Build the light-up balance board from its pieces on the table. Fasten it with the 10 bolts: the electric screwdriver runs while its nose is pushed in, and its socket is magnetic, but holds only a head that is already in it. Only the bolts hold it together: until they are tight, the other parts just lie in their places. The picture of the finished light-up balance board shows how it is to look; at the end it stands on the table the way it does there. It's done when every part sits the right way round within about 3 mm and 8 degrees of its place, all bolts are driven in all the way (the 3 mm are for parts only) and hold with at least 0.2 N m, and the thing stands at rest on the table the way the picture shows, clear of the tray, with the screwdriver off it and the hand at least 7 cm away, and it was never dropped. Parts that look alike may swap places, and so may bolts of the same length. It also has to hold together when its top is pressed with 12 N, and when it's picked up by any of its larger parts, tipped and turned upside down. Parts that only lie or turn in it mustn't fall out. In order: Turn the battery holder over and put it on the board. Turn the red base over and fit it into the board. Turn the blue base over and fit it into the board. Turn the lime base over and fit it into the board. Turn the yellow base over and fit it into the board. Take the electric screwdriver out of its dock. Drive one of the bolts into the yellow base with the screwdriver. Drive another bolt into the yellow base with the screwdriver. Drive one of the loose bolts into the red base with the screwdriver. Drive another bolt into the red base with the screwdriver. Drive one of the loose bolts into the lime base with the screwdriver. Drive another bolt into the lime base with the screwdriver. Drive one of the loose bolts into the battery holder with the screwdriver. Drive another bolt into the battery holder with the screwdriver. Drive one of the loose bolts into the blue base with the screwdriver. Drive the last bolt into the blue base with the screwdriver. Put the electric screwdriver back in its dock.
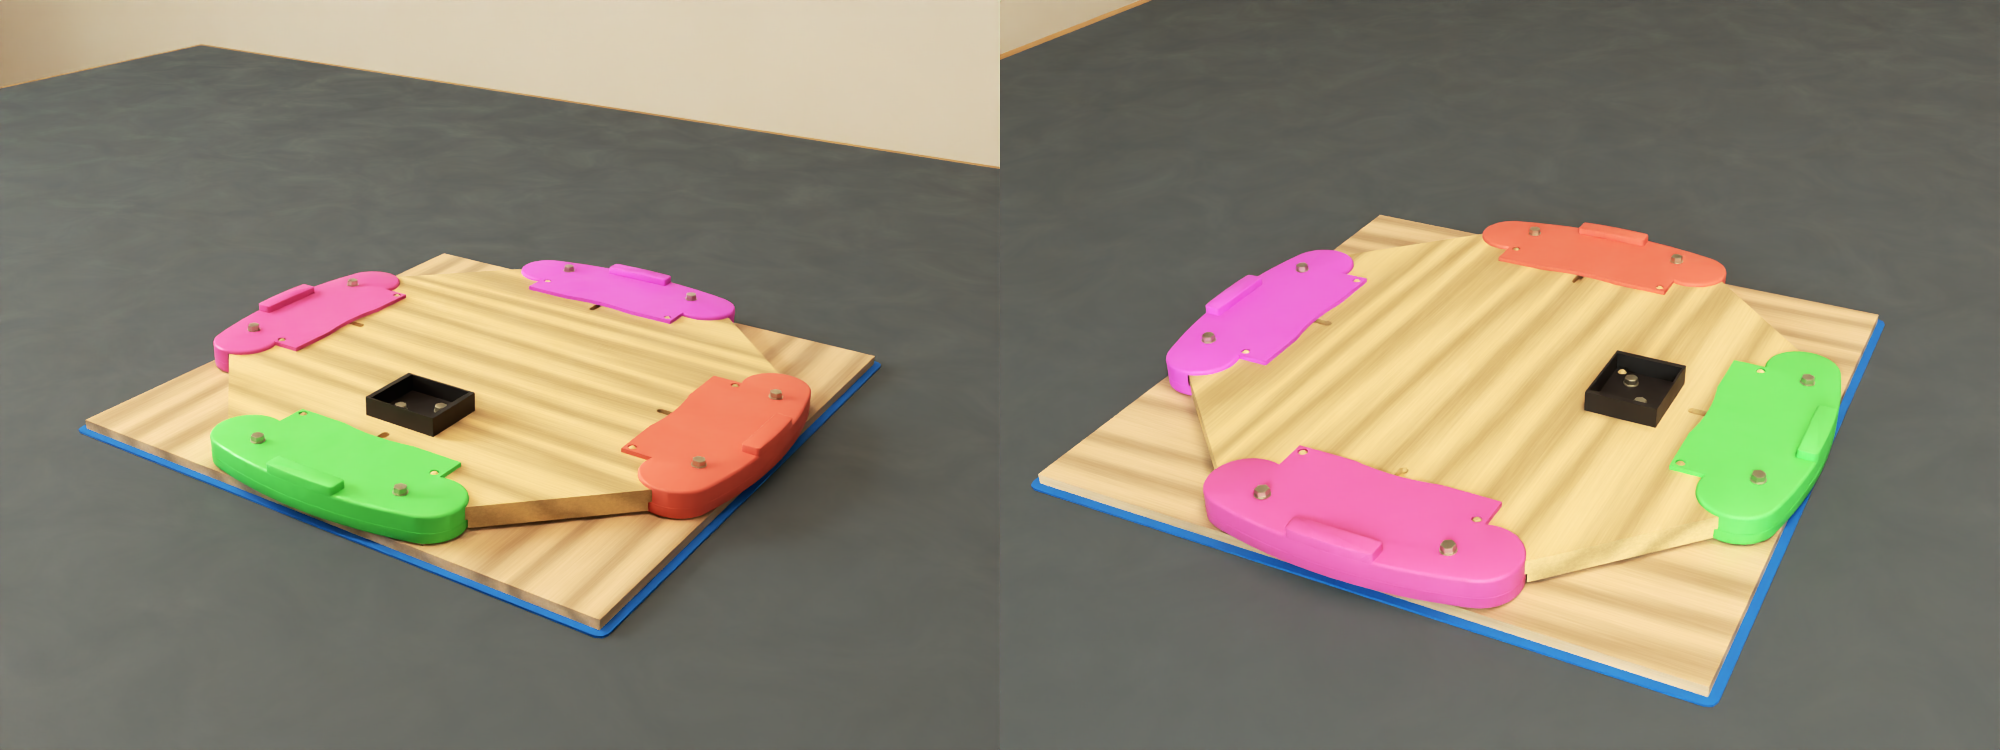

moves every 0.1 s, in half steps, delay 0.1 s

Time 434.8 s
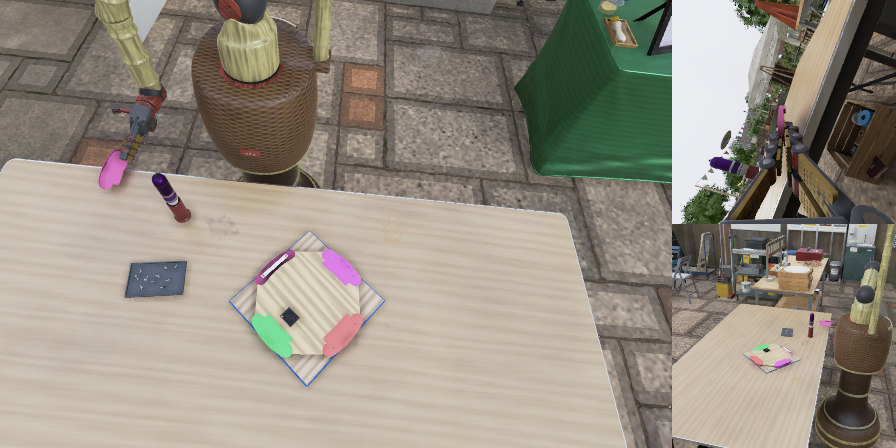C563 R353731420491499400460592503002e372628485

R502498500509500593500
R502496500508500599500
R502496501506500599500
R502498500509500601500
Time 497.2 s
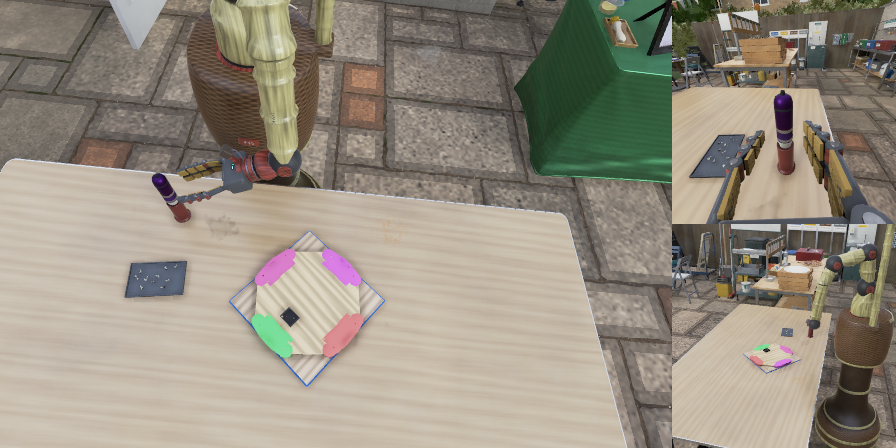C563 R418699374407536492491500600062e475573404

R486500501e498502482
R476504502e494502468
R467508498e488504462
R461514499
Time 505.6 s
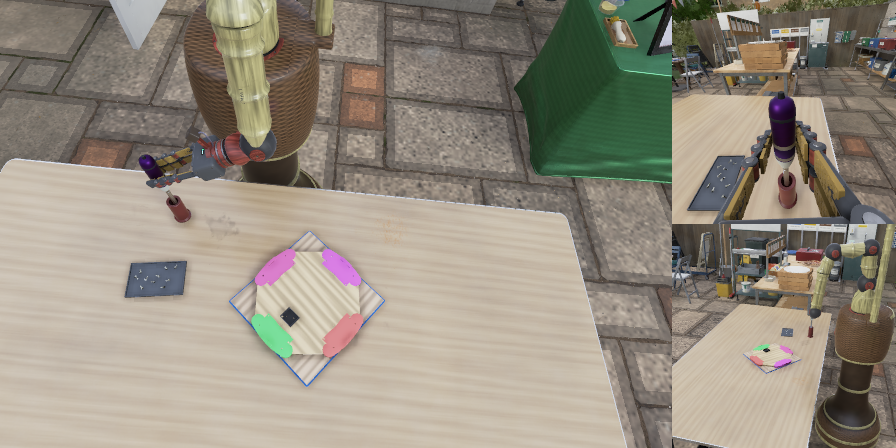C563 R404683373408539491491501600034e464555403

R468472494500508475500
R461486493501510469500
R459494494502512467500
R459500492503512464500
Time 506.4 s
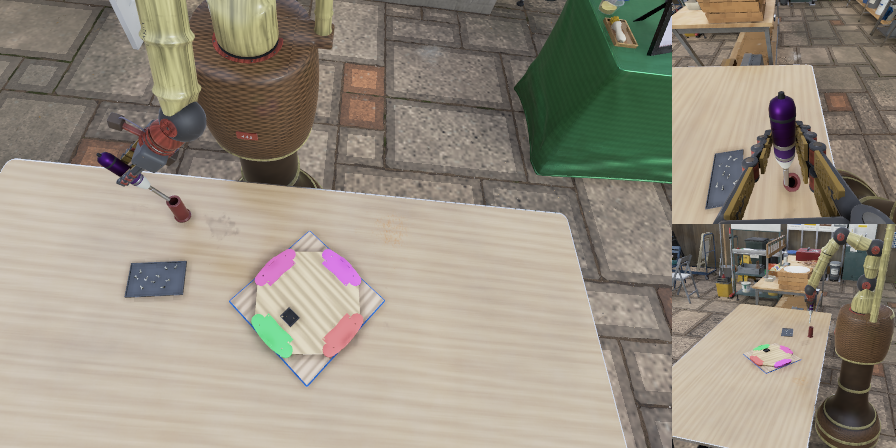C563 R389678370433574505506499600034e445533412

R467510498501510465500
R467514500501512465500
R469516499502512467500
R471518499502510467500e436504473
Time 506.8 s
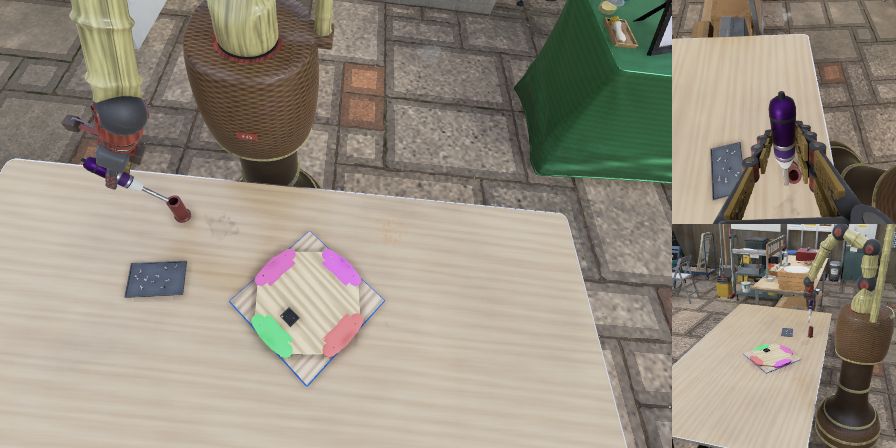C563 R382682369456589511514495599034e433529410

R473518500501510465500
R478520501501512465500
R482522502501512465500
R484524502501510465500
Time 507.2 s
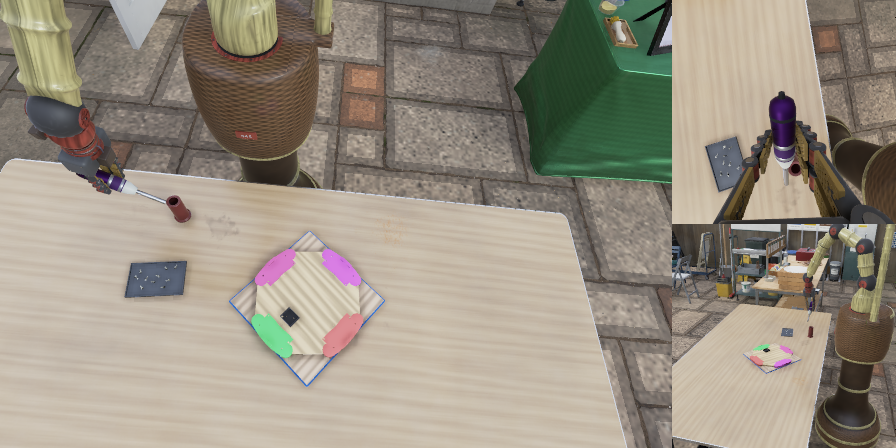C563 R376687369482597515520489597034e418530405

R487524505501510465500
R491526506501512465500
R493526506501512465500
R497526505503510464500
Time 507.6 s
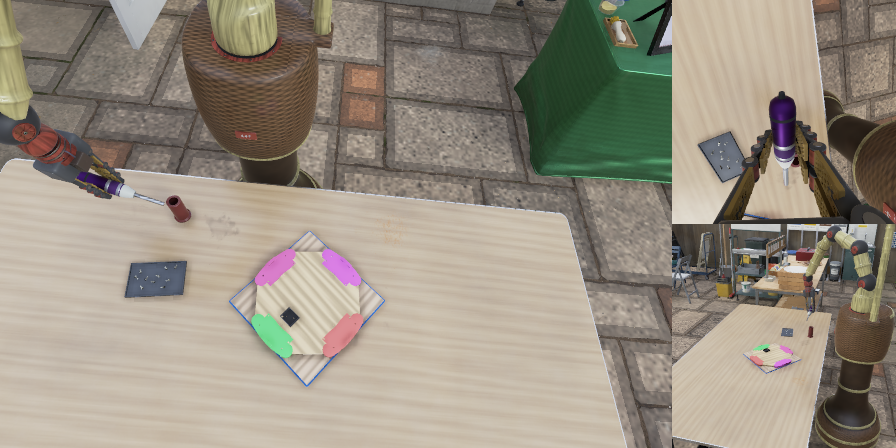C563 R373693369509598516524482595034e404537402

R499528504503510464500
R501530506501512465500
R506528507501512465500
R510528506501512463500
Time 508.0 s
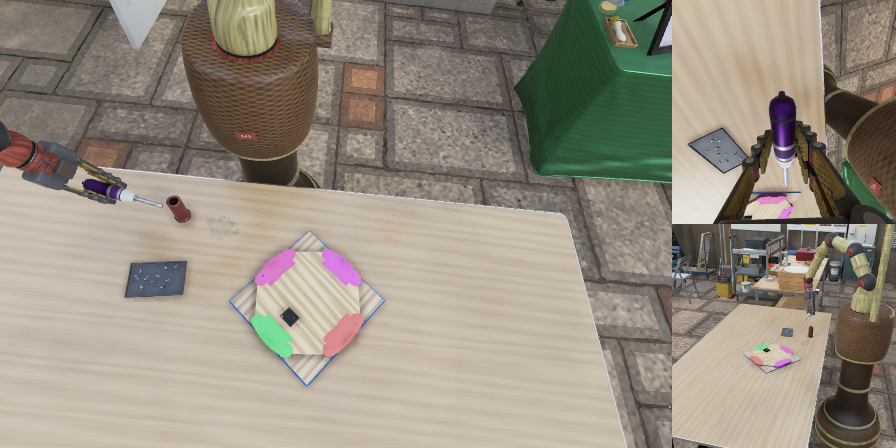C563 R371700369536592516526474593034e390550400

R512528505501512465500
R514528507501512465500
R518526508501510465500
R518526508501510465500
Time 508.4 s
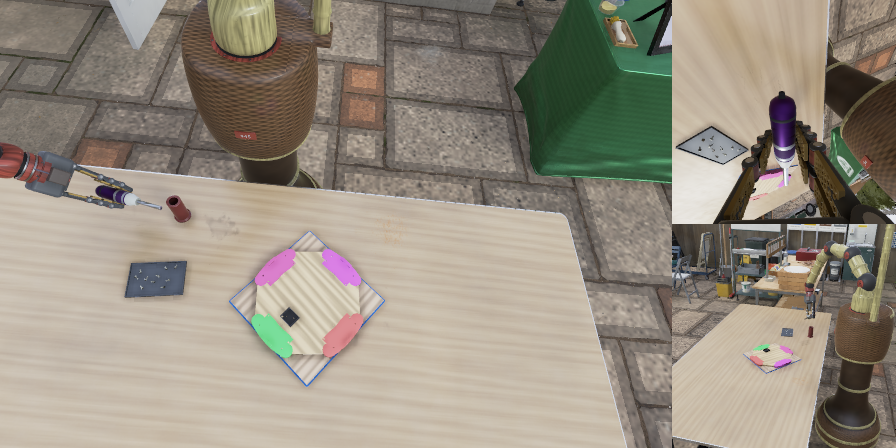C563 R373707370560579513526466590034e379566399

R520526507501512465500
R520520505502510468500
R517514504502508475500
R513508503500506484500
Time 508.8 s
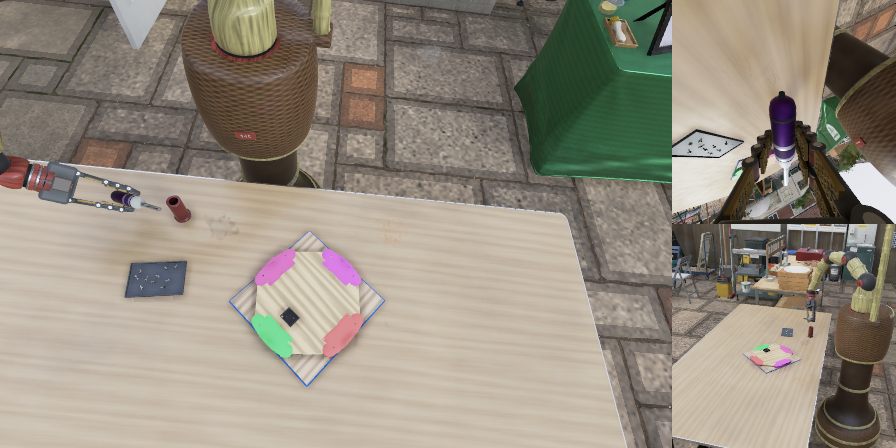C563 R377713371580559508522457588034e370587400

R507504502500504490500
hold
R502496501
hold
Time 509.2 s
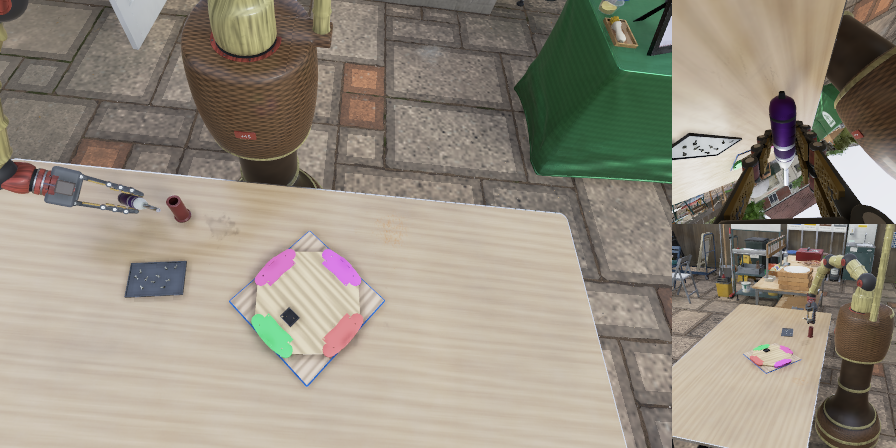C563 R378715371584554506522456587034e368590400

hold
hold
hold
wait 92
R500494500500500502500
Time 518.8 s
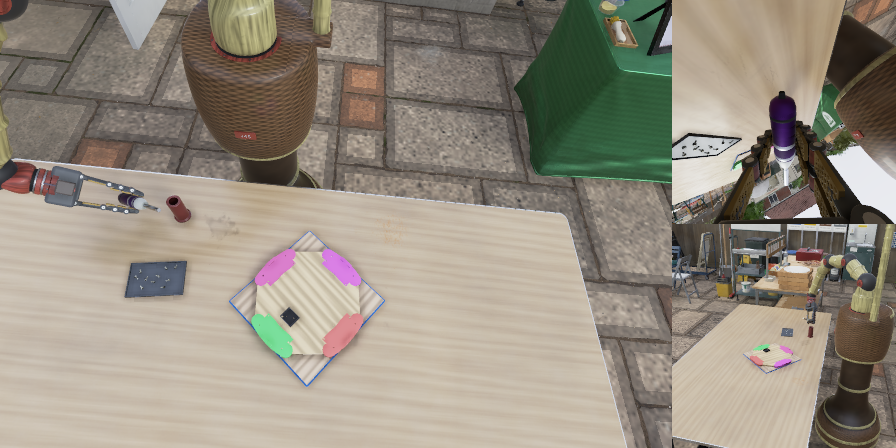C563 R378715371584554506522456587034e369590400

R498492499499500504500
R495488495501498512500
R492482492502494518500
R488476486502492526500
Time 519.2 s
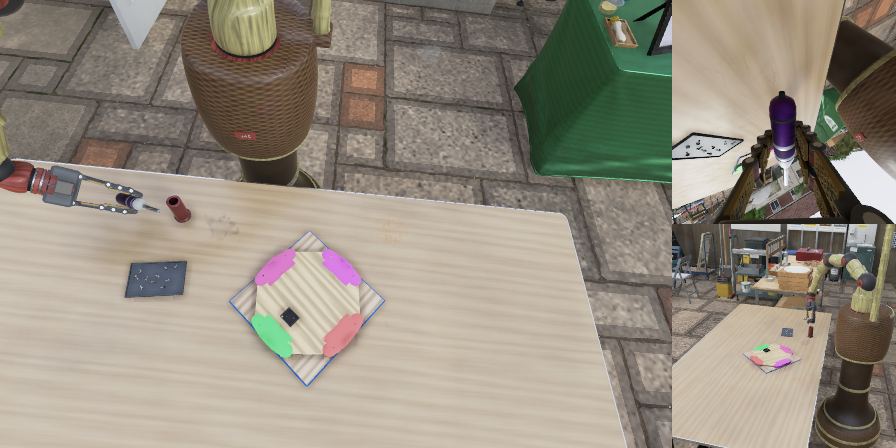C563 R377714370581559508523456587034e369588400

R487474483502492533500
R486472479502492534500
R486470479502492534500
R488470478502492534500
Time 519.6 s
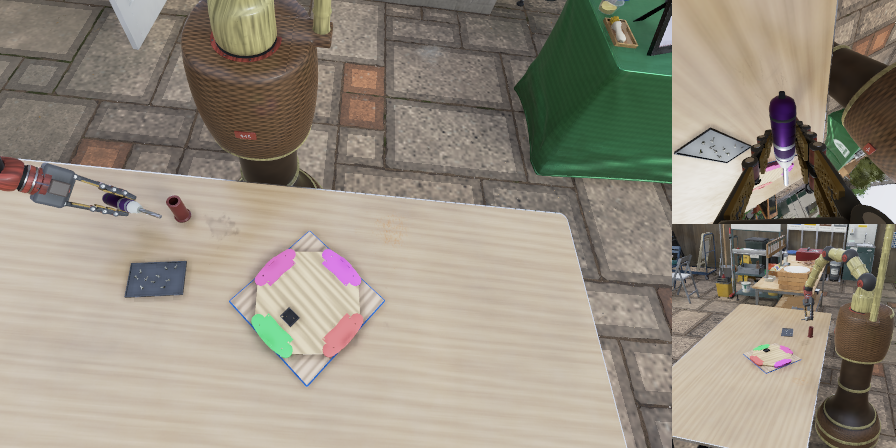C563 R374710366564575513528461588034e376574397

R492468477505490536500
R499470478505490536500
R501470477505490536500
R505468478502492534500
